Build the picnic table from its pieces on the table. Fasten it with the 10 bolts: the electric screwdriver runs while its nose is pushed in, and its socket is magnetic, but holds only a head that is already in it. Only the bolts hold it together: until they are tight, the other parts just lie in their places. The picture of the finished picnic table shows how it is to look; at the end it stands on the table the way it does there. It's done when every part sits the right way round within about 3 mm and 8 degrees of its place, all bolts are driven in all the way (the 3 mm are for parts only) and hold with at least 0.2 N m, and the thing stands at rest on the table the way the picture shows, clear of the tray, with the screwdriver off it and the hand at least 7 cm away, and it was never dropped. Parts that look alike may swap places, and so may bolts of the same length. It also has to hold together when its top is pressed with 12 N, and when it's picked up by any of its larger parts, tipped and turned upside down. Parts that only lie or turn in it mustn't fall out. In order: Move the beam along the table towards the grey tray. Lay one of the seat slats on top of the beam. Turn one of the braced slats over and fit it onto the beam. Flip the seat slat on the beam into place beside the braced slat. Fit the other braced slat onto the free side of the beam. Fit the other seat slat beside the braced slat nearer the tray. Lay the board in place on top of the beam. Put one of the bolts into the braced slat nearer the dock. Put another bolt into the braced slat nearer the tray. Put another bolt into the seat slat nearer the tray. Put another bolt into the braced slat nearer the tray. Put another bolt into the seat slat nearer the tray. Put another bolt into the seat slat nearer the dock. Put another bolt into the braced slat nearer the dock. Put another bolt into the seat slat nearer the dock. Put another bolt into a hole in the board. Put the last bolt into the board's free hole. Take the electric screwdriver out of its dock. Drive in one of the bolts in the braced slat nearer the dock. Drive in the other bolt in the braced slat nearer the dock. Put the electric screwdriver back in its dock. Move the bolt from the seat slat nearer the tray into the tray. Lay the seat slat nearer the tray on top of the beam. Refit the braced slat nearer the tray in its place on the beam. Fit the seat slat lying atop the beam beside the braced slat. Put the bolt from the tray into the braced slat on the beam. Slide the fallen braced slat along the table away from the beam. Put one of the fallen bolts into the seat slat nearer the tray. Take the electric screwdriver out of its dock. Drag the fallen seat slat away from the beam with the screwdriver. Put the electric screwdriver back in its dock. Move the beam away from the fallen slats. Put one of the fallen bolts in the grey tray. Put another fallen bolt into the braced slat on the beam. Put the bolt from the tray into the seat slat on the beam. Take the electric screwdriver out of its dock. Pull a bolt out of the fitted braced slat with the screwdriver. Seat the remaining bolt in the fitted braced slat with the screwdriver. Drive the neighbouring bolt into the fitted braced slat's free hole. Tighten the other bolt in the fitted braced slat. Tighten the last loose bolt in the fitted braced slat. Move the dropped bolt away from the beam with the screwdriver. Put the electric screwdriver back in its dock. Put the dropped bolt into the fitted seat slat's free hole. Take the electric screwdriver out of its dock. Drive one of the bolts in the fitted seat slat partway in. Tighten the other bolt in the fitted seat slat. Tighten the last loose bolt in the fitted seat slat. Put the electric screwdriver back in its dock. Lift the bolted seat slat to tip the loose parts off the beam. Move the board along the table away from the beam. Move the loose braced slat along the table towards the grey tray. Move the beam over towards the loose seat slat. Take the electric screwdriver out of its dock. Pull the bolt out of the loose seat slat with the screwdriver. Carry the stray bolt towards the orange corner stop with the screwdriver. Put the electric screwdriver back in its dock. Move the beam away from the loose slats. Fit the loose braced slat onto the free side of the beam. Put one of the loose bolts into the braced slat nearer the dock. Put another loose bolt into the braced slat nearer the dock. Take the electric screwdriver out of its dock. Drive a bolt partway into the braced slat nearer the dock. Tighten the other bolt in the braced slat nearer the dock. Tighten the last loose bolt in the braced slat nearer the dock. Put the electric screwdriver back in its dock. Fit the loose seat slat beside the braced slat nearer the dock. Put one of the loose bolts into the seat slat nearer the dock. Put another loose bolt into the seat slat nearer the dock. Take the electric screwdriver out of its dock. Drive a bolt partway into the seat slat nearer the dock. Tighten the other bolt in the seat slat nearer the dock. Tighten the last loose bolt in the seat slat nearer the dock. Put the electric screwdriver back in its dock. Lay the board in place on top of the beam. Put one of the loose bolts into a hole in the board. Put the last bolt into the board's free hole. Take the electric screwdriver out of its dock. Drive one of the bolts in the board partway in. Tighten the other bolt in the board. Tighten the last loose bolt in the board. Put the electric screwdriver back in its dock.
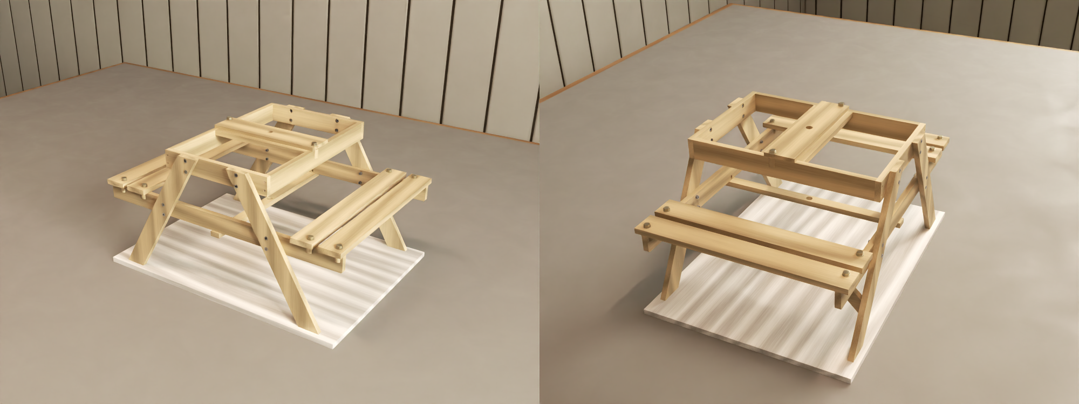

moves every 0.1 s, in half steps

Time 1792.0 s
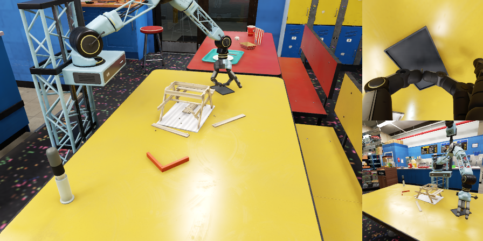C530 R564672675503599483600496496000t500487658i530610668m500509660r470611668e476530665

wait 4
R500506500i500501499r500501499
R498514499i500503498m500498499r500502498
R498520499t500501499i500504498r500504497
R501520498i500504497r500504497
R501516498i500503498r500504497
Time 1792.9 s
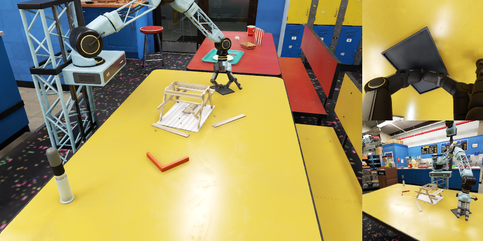C530 R564675675503599483600496496000t500487658i530614665m500509660r470613666e477533665

R500510500t500501500m500499500r500502499
Rt500501500i500500501r500499501
Rt500499500m500501500r500497502
hold
R498500499t500498500i500499500m500502500
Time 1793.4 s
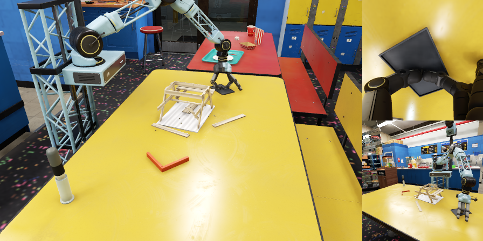C530 R565677675503599483600496496000t500487658i530616665m500509660r470614666e477533666

Rt500498500i500499501m500502500
Rt500499500
Ri500498501
hold
hold
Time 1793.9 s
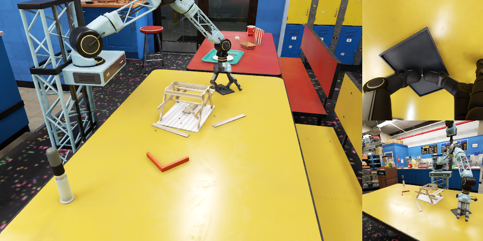C530 R564677675503599483600496496003t500485658i530615665m500512660r470613666e477533666

hold
R501492498i500498501
R500482496i500498502
R500472491i500502499m500501500r500503498
R502468488i500507495r500507495
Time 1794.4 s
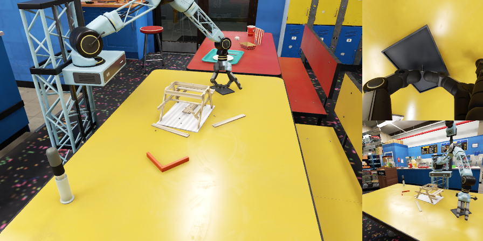C530 R564674674503599483600496496003t500485658i530614666m500512660r470613666e476531665

R502472488i500508493r500509493
R498482490i500507494r500508494
R498492495i500505496r500506496
Ri500503497
Rr500501499
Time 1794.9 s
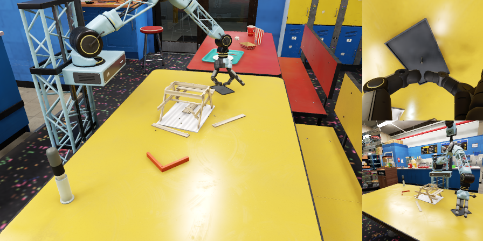C530 R565669672503599483600496496004t500485658i530624658m500512660r470624657e476528663

R498500499
Ri500505496r500502498
Ri500505496
hold
hold
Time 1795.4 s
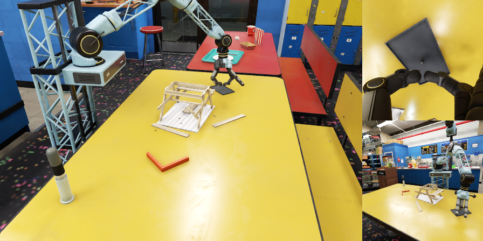C530 R564670672503599483600496496004t500485658i530624658m500512660r470622659e476527663

Ri500501499
hold
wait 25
R497496496
R491490491
R484480480502502501500
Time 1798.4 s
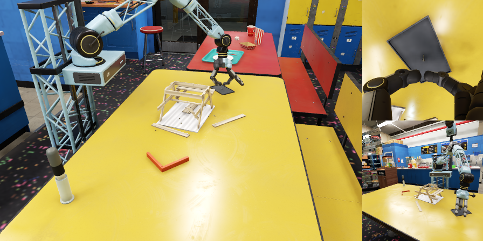C530 R563668671503599483600496496004t500485658i530625657m500512660r470622659e475526663

R473466465503502499500
R463454451503502499500
R456446442504502500500
R454446437504504500500
R454446434504504500500e463428460
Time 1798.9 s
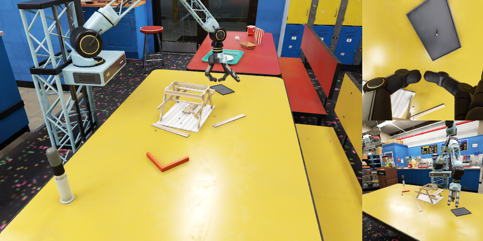C530 R553655656504599487600495493004t500485658i530625657m500512660r470623659e468509654

R448444436504502500500
R447442438504502500500
R449444434504504500500
R451444435504504502500
R453444436504502502500
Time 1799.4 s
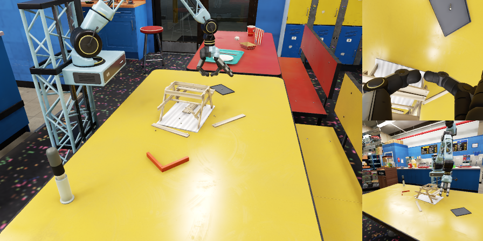C530 R539640639505600492599495491004t500485658i530625657m500512660r470623659e456490641

R454442437504502500500
R454442437504504500500
R453442436504504502500
R451442435504502502500
R450444437504502500500
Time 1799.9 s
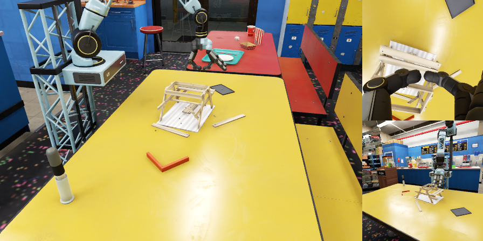C530 R526624622506600496599494489004t500485658i530625657m500512660r470623659e441475626

R452448441504504500500
R459454449504502502500
R468462458
R478474473502502501500
R488486484
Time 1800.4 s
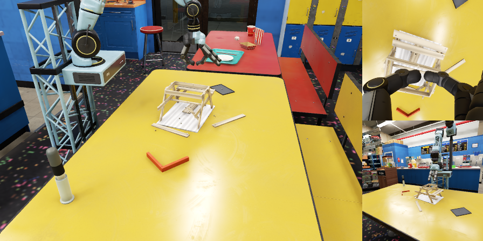C530 R517614611506600499599494486004t500485658i530625657m500512660r470623659e428467617

R497494494
hold
hold
hold
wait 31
R502504505
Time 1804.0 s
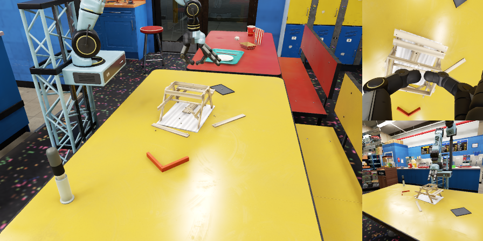C530 R516614611506600499599494486004t500485658i530625657m500512660r470623659e427467616

R507508513
R517518523497498501500
R527530535
R538540548497498501500
R543546555496498500500
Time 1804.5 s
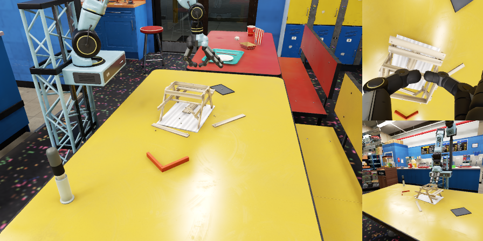C530 R521619617505600498599495487004t500485658i530625657m500512660r470623659e435471621

R546550559496498500500e556542553
R545554560496496500500
R546554559496496500500
R546552559496496500500
R546550559496498500500
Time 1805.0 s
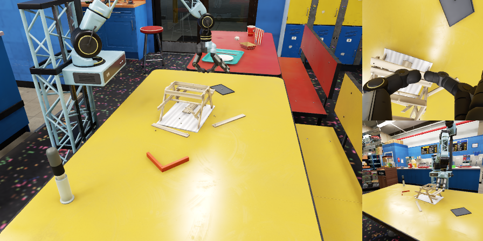C530 R535634634503600493599496491004t500485658i530625657m500512660r470623659e451484635

R545550560496498500500
R545550560496498498500
R544550562496496498500
R545552560496496500500
R547554561
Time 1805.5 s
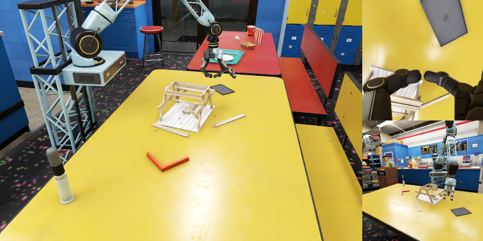C530 R547648651503599488600497493004t500485658i530625657m500512660r470623659e463499649

R548554562496496498500
R547550561496496498500
R547550561496496500500
R547552557
R540548549498498499500
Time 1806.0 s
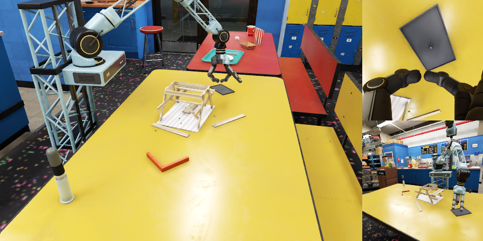C530 R560663667502599484600498496004t500485658i530625657m500512660r470623659e472519660

R529540538498498499500
R518530526
R510520512
R503508504
hold
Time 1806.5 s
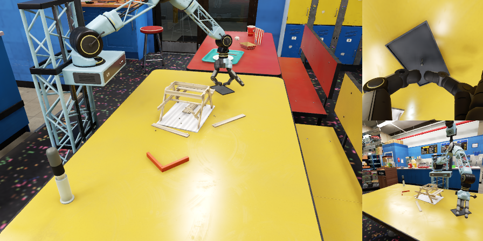C530 R564670673502599483600497497004t500485658i530625657m500512660r470623659e476529663

hold
hold
R498500499
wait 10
R499506502498498499500
R499516506
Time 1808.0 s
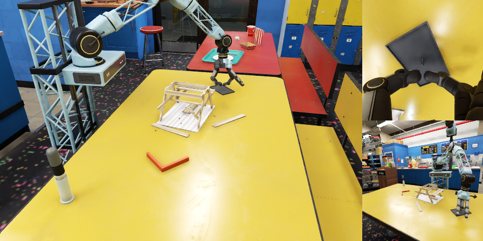C530 R564671673503599483600497498004t500485658i530625657m500512660r470623659e476529664

R499526506501498498500
R501530503501498498500
R500522500
R500514500
hold
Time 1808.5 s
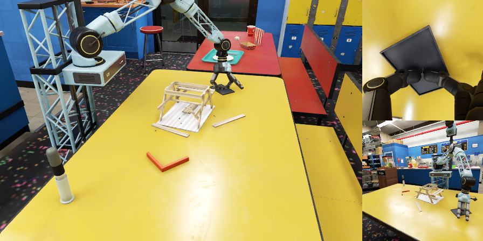C530 R564676674504599483600496499004t500485658i530625657m500512660r470623659e477532665

R501502498
hold
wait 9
R499500502
hold
hold
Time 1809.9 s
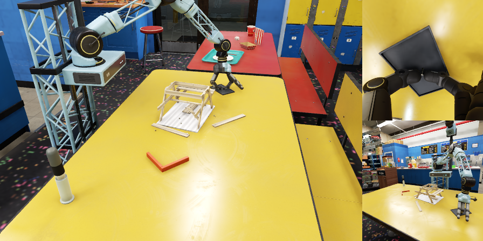C530 R564677674504599483600496499004t500485658i530625657m500512660r470623659e477533665

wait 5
Rt500502500m500498500r500502498
Rt500505500m500495500
Rm500495500
R500496500t500505500m500496500
R500492500t500500499i500499501m500499498r500502498
R500486500i500498502r500501499
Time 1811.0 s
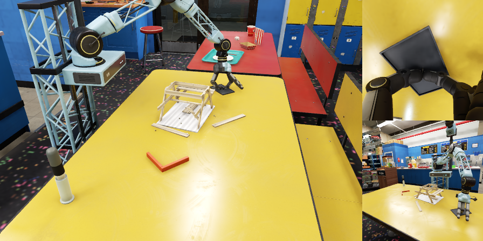C530 R564676674504599483600496499000t500488659i530625657m500510661r470621660e477532665

R498478499
R498476499m500499499r500501499
R501478498i500499501
R501488498i500499501m500499500
hold
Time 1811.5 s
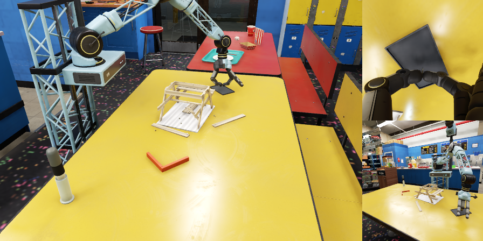C530 R564671674504599483600496499000t500487658i530622659m500510660r470619662e476529664

hold
hold
hold
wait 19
R496496498497500501500t500501499i500499501m500498499r500501499
R491490495i500497502r500500499
